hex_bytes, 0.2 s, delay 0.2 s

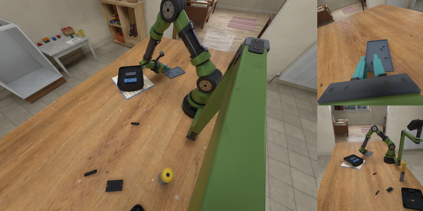R 65 483 702, 68 51 53, 62 1 -79, 22. Camera 537, 0 81 59, 100 0 0

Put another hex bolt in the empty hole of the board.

7D47FE8427F080C7F8C41
